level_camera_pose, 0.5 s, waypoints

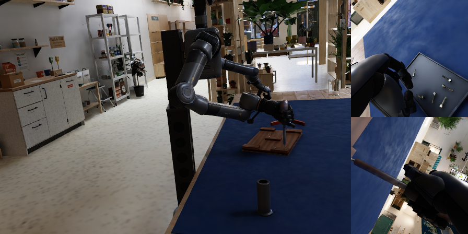R 450 413 1283, 28 31 -91, 95 5 31, 0, tips 66 96 78, 23 33 79, 6 28 68, -12 25 63. L 586 541 2232, -5 100 5, -91 -6 41, 0, tips 17 -37 107, 25 -56 109, 6 -44 75, -13 -41 67. Base. Camera 576, -3 25 97, 99 11 0
R612603571528531409595505531000t500500500i500500500m500500500r500500500 L646635808495600505409494541000t500500500i500500500m500500500r500500500 B500500500

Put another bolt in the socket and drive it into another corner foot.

Rt501499501i500500492m500503493r500504494 L646636808496600505409494541000m500500501
